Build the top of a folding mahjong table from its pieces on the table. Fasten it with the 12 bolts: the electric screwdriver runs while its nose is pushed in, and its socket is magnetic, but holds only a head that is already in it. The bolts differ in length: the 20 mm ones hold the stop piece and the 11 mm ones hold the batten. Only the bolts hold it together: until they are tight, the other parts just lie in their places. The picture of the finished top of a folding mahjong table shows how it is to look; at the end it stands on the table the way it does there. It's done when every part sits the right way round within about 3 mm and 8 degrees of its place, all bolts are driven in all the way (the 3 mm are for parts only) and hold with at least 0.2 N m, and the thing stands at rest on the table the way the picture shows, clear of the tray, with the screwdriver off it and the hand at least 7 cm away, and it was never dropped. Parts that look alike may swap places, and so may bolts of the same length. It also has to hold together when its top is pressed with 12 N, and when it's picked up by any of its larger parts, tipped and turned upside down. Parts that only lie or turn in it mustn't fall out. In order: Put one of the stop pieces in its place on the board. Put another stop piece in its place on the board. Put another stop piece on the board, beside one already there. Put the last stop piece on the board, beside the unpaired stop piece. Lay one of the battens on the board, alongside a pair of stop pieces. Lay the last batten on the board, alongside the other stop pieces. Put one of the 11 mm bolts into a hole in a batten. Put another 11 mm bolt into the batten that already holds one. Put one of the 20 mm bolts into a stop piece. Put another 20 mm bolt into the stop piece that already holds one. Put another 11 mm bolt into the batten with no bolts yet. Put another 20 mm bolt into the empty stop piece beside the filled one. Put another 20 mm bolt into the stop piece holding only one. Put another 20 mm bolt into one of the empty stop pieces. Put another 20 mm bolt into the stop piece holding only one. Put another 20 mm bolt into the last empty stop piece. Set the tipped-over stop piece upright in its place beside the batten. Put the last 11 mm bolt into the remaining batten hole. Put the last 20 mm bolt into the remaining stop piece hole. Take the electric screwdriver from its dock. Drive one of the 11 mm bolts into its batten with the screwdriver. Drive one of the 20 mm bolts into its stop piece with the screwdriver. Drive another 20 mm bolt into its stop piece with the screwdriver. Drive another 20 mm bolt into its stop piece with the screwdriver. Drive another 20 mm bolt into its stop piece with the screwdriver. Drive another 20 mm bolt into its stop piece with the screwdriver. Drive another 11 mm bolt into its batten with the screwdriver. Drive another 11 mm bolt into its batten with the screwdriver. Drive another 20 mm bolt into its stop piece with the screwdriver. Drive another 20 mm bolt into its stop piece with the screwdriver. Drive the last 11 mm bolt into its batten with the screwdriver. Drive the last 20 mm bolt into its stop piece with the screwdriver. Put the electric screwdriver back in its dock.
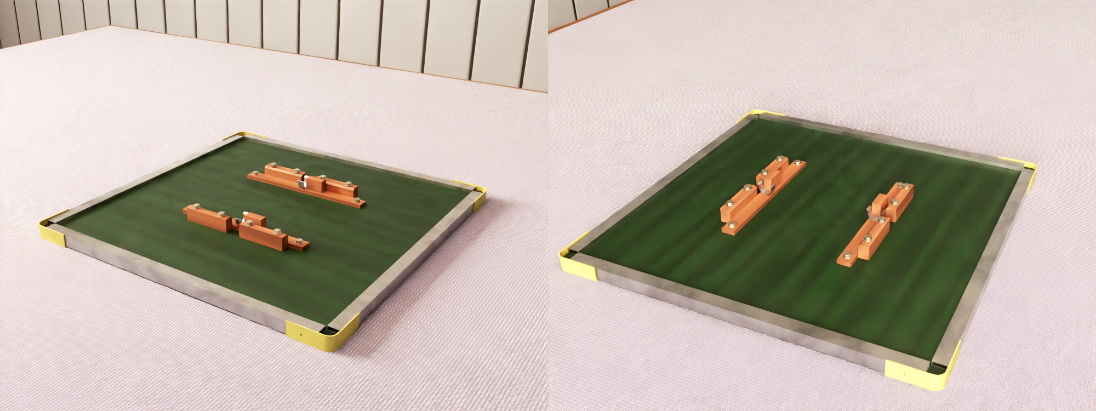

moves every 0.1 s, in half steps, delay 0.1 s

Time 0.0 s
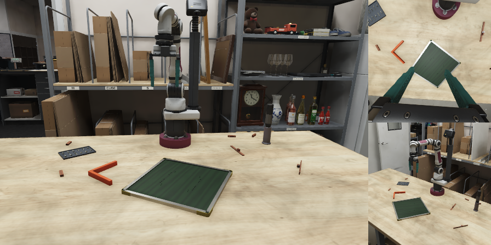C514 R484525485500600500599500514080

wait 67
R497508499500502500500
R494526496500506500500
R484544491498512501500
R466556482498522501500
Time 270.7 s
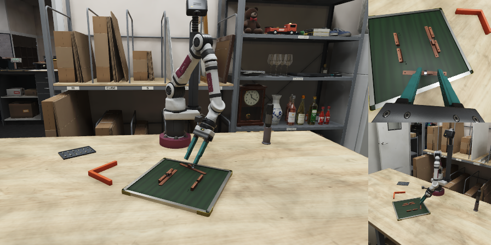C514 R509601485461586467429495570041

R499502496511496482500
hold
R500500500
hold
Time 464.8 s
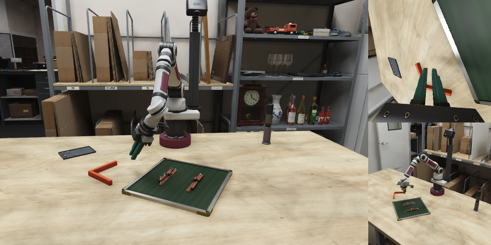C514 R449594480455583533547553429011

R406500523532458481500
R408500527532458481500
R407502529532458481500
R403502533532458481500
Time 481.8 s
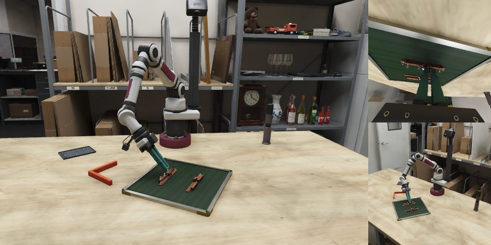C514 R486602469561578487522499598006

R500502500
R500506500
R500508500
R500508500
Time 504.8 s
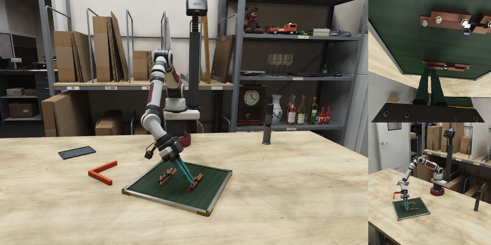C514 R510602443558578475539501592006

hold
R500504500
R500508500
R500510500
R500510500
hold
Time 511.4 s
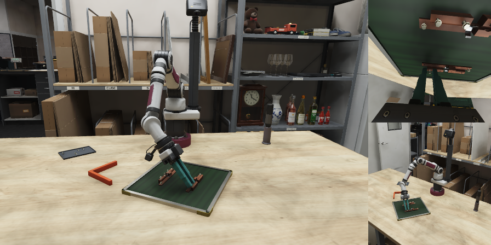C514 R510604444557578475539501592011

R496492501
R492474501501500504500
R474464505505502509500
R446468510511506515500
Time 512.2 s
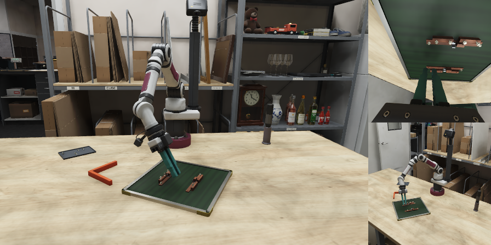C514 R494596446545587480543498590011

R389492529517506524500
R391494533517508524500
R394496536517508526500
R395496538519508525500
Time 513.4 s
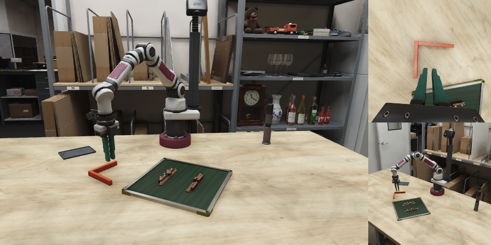C514 R430593469499599511559491580011

R400502555517506524500
R403504556517508524500
R406506559517508524500
R407506561517506524500
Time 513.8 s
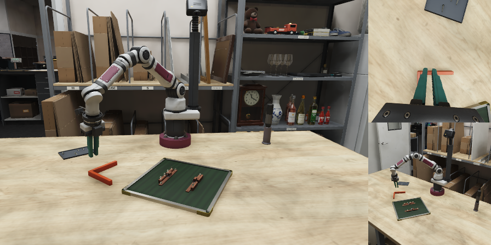C514 R410594480485596522564492576011

R407508563518506523500
R408508565517506524500
R410512566517506524500
R411512568516506522500
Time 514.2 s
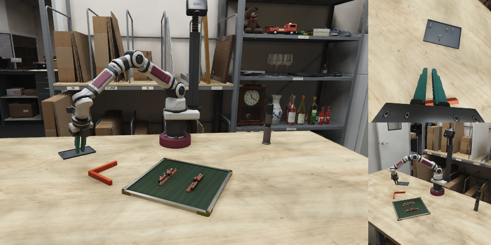C514 R392595493472590534569494572011

R415514567516506522500
R421516565516506522500
R431516559515506520500
R444518553513504519500
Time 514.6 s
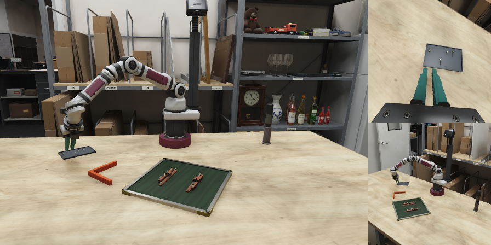C514 R375598507462581545573497569011

R457520542510504516500
R470524529509504514500
R482520517508502510500
R492510507
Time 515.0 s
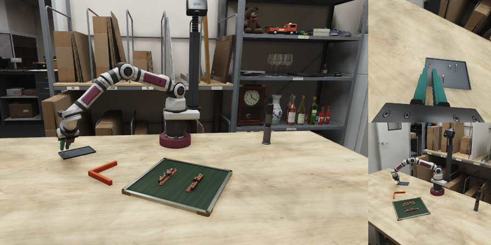C514 R365601515455573552575499566011

hold
hold
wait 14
R499502503
R491506510
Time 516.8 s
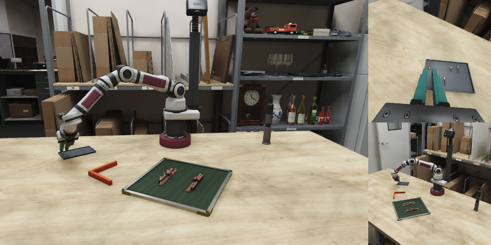C514 R364603516454571553575500566011

R485510518
R484512520500498500500
R486516520501496502500
R489516512501496502500
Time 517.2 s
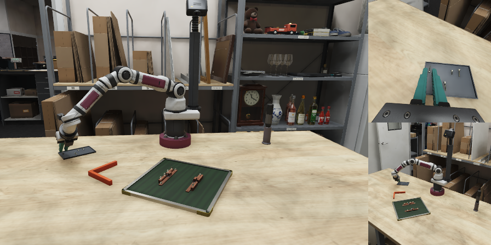C514 R362604519454571553575500566011

R495512504
R500506500
hold
R503500503
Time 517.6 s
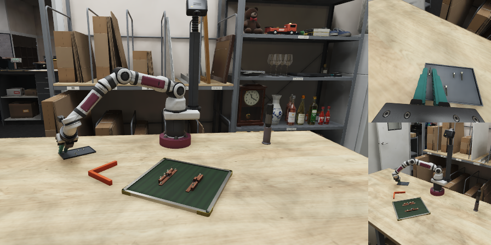C514 R361607521452570552574500567011

R504500505
R504502505
R503506501
R500508500
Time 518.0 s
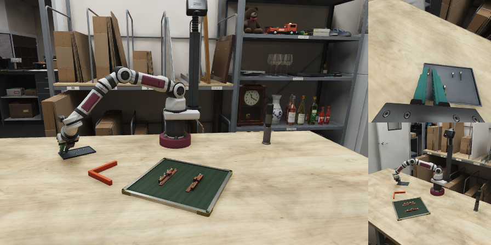C514 R361607522452570552574500567011

R499508498500500500489
hold
hold
hold
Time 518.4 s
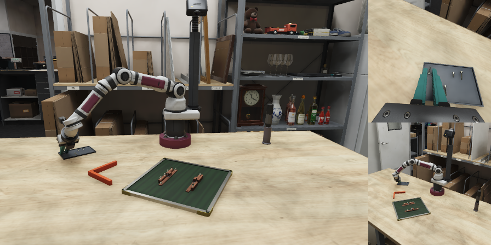C514 R361608522452570553574500567007

hold
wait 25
R500498500
R504484499499498496500
R510466492497496492500
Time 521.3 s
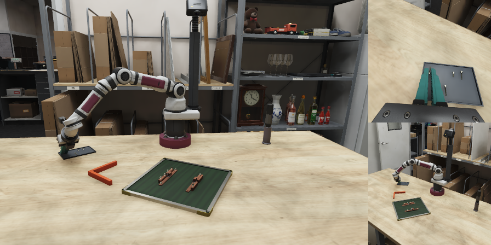C514 R361608521452570552574500567006

R526458472494494487500
R545458453492492484500
R564464440491492480500
R574470433489490479500
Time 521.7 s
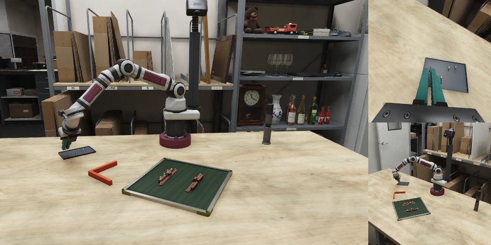C514 R368600515456577546570497571006

R580476431488490477500
R583482432488490477500
R586484435490490476500
R588486436488490477500
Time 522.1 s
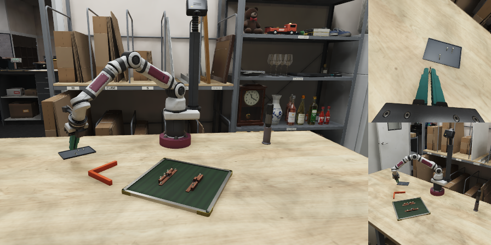C514 R384595501465586537564493577006

R590486436488488477500
R593488439488488477500
R596490440488490477500
R595492445487490475500
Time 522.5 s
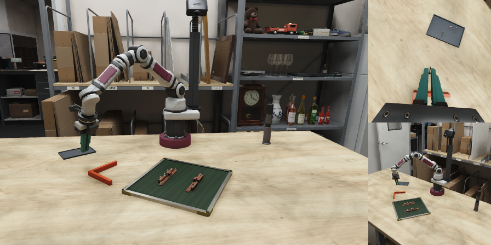C514 R402592488475593527556491583006

R596492447487488475500
R597494448487488475500
R600496452489488474500
R600496453489488474500
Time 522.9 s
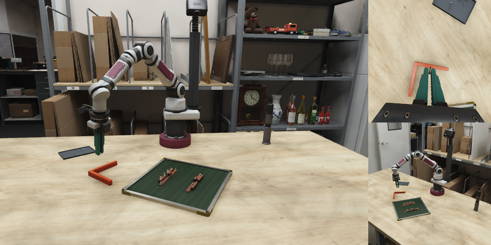C514 R422591477489598517547490588006

R599496456487488473500
R600496458487488473500
R602500459487488473500
R602502459487488473500
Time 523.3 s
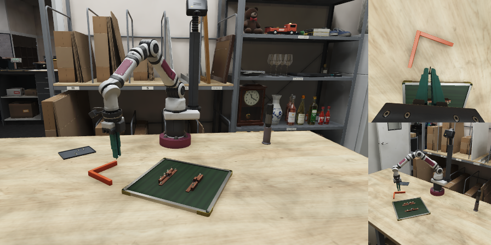C514 R442590468504600509537490592006

R601502462487488473500
R602500465487488473500
R602502470485488473500
R602504470485488473500
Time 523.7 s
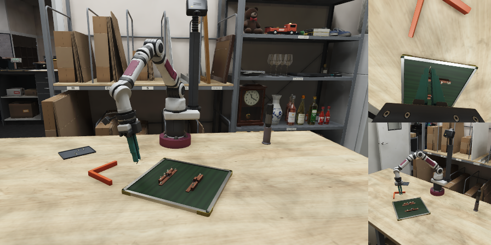C514 R462590460521598501528493596006

R602506472487486473500
R605506473487486473500
R606510477487488473500
R605512479487488473500
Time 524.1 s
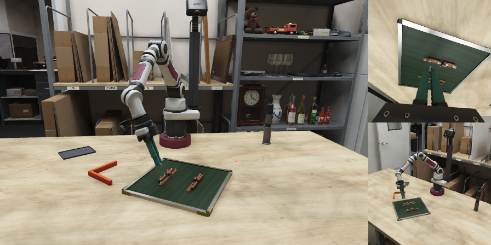C514 R483591455538592495517499598006

R601514481487488475500
R594516485488488477500
R581518490489490479500
R565520493489492480500
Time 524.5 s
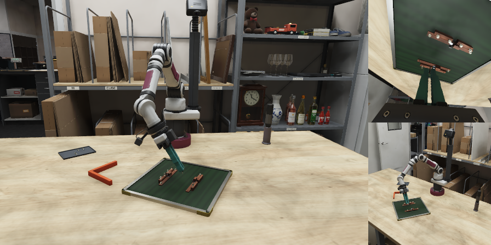C514 R503594451553585491509505599006

R547522495490492482500
R531522498493494485500
R516514499495496491500
hold
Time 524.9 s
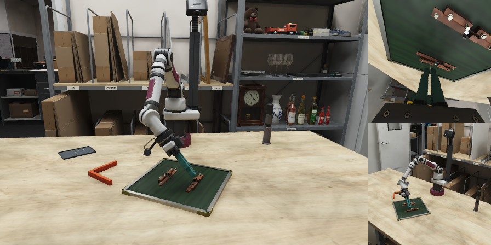C514 R512599450562578489505510599006

hold
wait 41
R500502500
R501506502
R503510501
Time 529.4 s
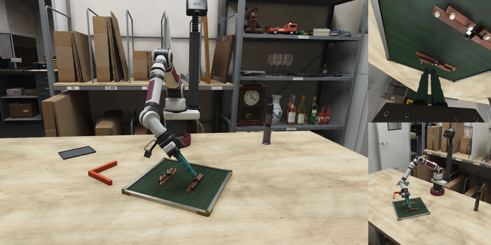C514 R512599450563577489505511599006

R502510499
R500508500
R498506501
R500504500
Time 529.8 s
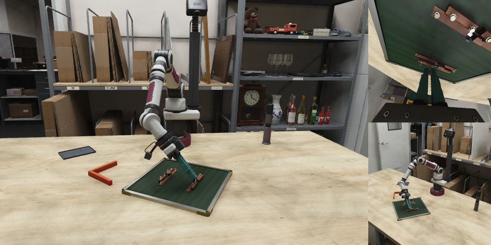C514 R512601450563577489504511599006

R500504500
R500504500
R500504500
R500504500
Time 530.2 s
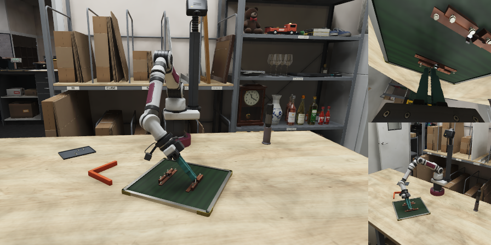C514 R512602450563577489505511599006

hold
hold
hold
hold
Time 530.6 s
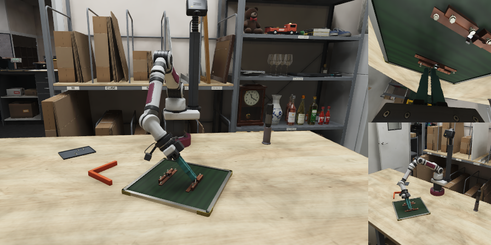C514 R512602450563577489505510599006

hold
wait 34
R500500500
R500498500
R502496499
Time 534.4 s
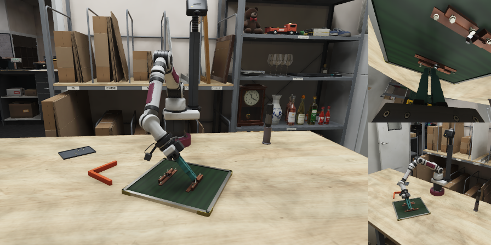C514 R512602450563577489505510599006

hold
hold
R500502500
R500504500
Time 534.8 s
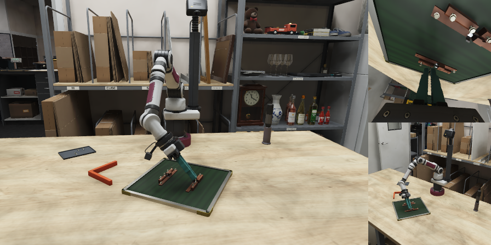C514 R512601450562577489505511599006

R500504500
R500504500
R500504500
hold
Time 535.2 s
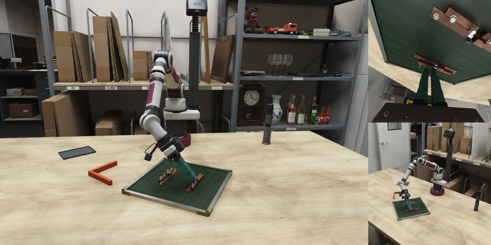C514 R512602450563577489505510599006

hold
hold
hold
hold
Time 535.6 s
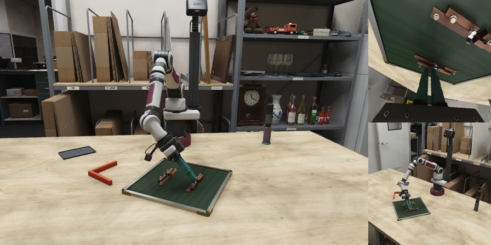C514 R512602450563577489505511599006

R500502500
R500504500
R500506500
R500508500
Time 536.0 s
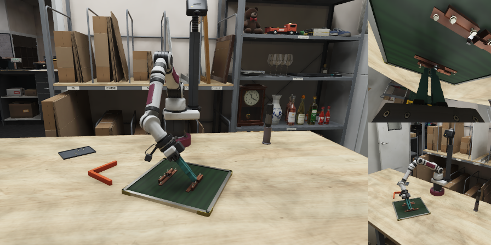C514 R512603450563577489505511599006

R500508500
hold
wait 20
R500500500500500500515
R500500500500500500505
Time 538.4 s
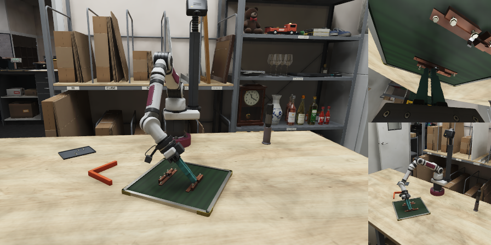C514 R512604450563577489505511599006

hold
hold
R498496501502502499500
R494482500506506498500
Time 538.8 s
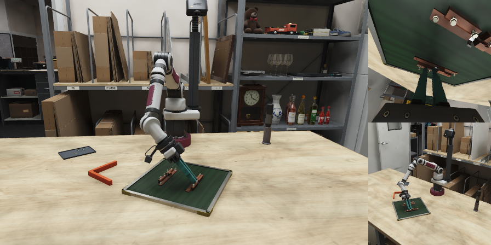C514 R512604450563577489505510599011

R484468503509512497500
R463468508520526495500
R440474516529536492500
R426480519533542491500
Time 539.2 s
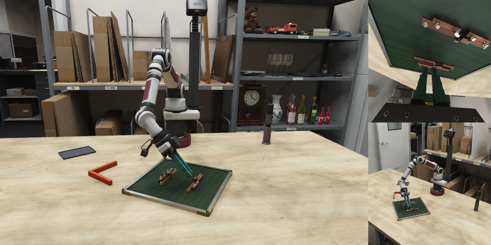C514 R507598451563577488518500598011

R423486522533544491500
R422490524535546490500
R420492527535544490500
R421492529535544490500
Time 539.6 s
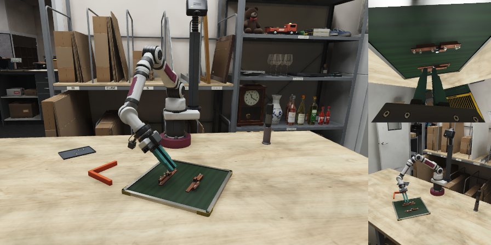C514 R491595456565575486547476585011

R422494531532544489500
R422494531532544489500
R424494532534544488500
R425496534533544487500
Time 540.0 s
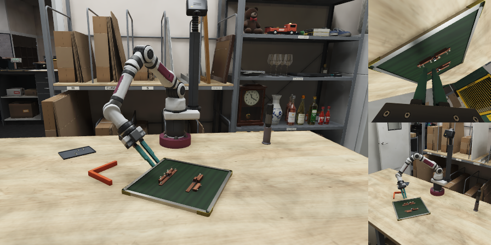C514 R475593462566573482567455559011

R426498536533546487500
R428498537533546487500
R428498537532544487500
R428500537531544485500
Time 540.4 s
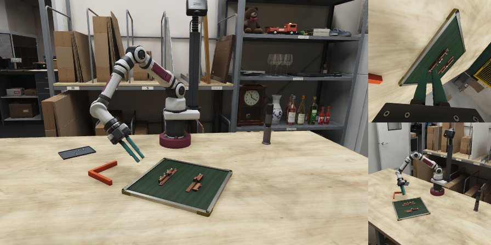C514 R460593470566571477575438523011

R429500539531544485500
R427500541533544485500
R428502543533544485500
R429502545530544483500
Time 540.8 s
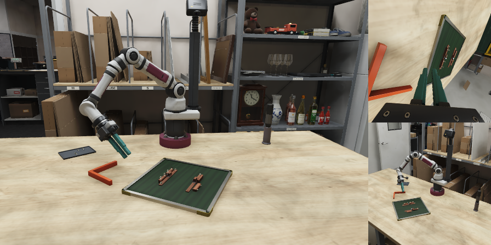C514 R445592478566569472569429485011

R431502545530544483500
R431500545530546483500
R430502549530546483500
R430504549530544482500
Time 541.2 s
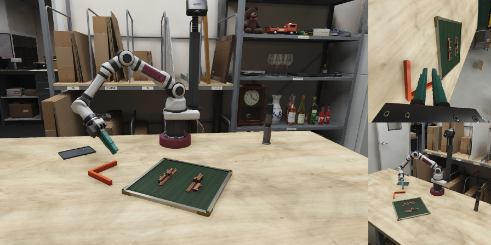C514 R431592487564568465549428451011

R431506551530544482500
R429508553530546482500
R429506553530546482500
R430506555530544482500
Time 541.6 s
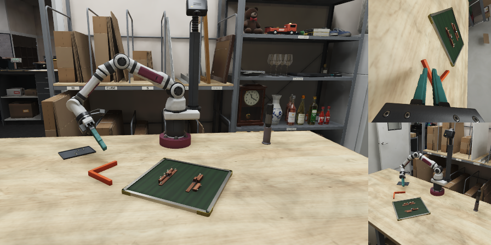C514 R417593498561567458519436426011

R429506558528544484500
R427508560528546484500
R426508563528548482500
R427510565528548482500
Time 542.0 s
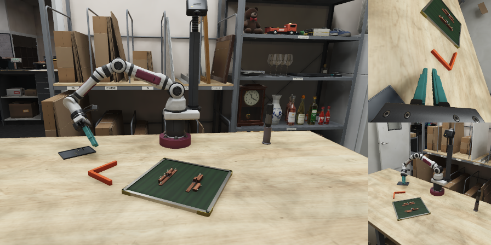C514 R402594510556568453486452414011

R429512566526546483500
R430512568526546483500
R433514571526548483500
R435518570527548485500
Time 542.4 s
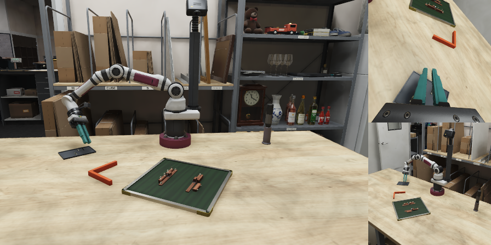C514 R388596524549570448452472417011

R440520567525544485500
R450522559521540487500
R460522549519536487500
R470524536515528489500
